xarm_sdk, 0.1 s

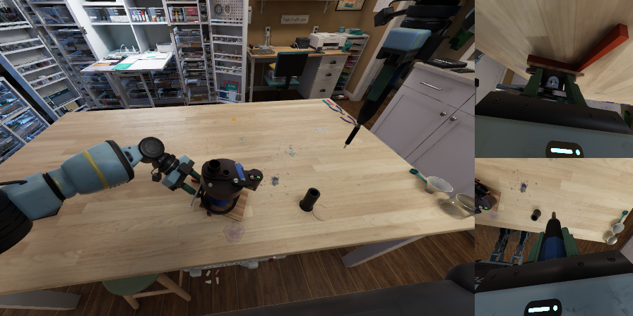R 538 -388 385, 0 0 -100, 39 -92 0, 32. L 537 87 63, -24 -64 -73, 94 -35 0, 44. Base. Head -6 45. Camera 200 -9 542, 70 -8 -71, -11 -99 0
right.set_servo_cartesian([538.4, -387.6, 384.9, -179.8, 0.2, 23.2])
right.set_gripper_position(244)
left.set_servo_cartesian([537.5, 86.5, 62.8, 179.9, 42.8, 69.5])
left.set_gripper_position(338)
base.move(0.0, 0.0, 0.0)
head.move(-6.3, 44.9)

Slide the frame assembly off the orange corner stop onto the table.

right.set_servo_cartesian([537.5, -387.7, 386.2, -179.9, 0.1, 23.2])
right.set_gripper_position(8)
left.set_servo_cartesian([532.6, 76.9, 62.6, 180.0, 44.0, 69.2])
left.set_gripper_position(261)
